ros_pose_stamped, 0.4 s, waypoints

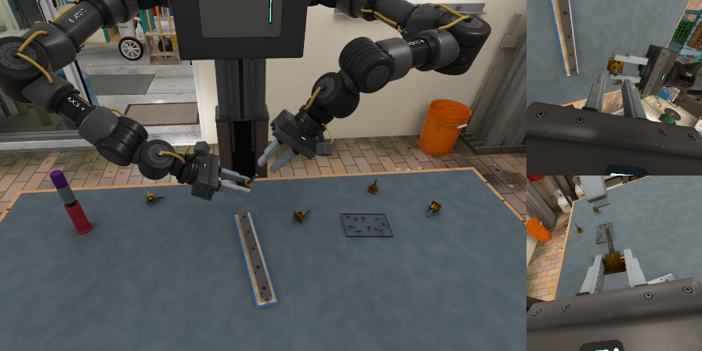R 477 -17 265, 0 90 -43, 100 -1 -4, 30. L 479 41 330, 0 -62 -78, 0 -78 62, 26. Camera 1056 -33 777, -77 8 -64, 10 100 1
right_pose: {position: {x: 0.4772, y: -0.0172, z: 0.2651}, orientation: {x: -0.608, y: -0.587, z: -0.370, w: 0.386}}
right_gripper: {position: 0.0297}
left_pose: {position: {x: 0.4794, y: 0.0410, z: 0.3299}, orientation: {x: 0.944, y: 0.001, z: -0.001, w: 0.329}}
left_gripper: {position: 0.0258}

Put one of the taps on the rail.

right_pose: {position: {x: 0.4791, y: -0.0123, z: 0.2699}, orientation: {x: -0.593, y: -0.594, z: -0.384, w: 0.386}}
right_gripper: {position: 0.0007}
left_pose: {position: {x: 0.4789, y: 0.0407, z: 0.3297}, orientation: {x: 0.944, y: 0.001, z: -0.001, w: 0.329}}
